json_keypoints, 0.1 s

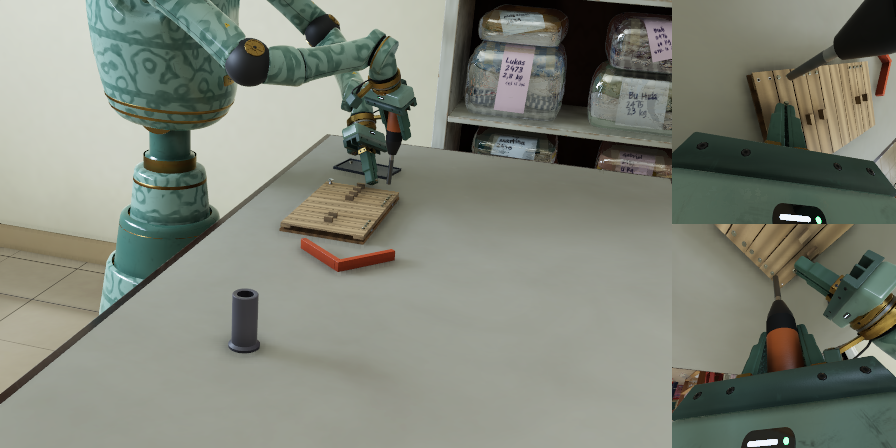R 550 6 170, 19 42 -89, -87 49 5, 37. L 495 22 47, 35 -54 -76, -45 -81 37, 2. Base. Camera 902 -1881 643, -23 91 -34, 96 27 6
{"right": {"points": [526.6, -44.9, 276.0, 574.5, -8.4, 168.4, 525.0, 19.7, 171.0]}, "left": {"points": [452.0, 86.9, 138.3, 489.6, 12.9, 51.0, 499.4, 30.8, 42.8]}, "base": [0.0, 0.0, 0.000]}

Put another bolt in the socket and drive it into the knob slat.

{"right": {"points": [533.4, -58.6, 284.7, 553.3, -6.1, 178.2, 536.2, 3.9, 181.8]}, "left": {"points": [440.4, 94.2, 153.9, 480.0, 21.0, 66.6, 491.1, 40.9, 58.2]}, "base": [-0.1, 0.0, 0.000]}
